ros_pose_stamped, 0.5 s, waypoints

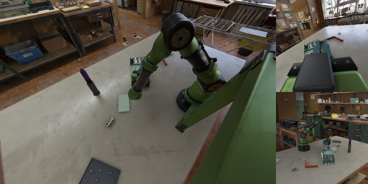R 345 80 147, 51 -86 5, -86 -51 0, 13. Camera 31 449 536, 41 -41 -81, -71 -71 0
pose: {position: {x: 0.3449, y: 0.0805, z: 0.1472}, orientation: {x: 0.599, y: -0.341, z: 0.628, w: 0.360}}
gripper: {position: 0.0131}

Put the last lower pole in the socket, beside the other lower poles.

pose: {position: {x: 0.3454, y: 0.0791, z: 0.1475}, orientation: {x: 0.594, y: -0.341, z: 0.632, w: 0.363}}
gripper: {position: 0.0091}
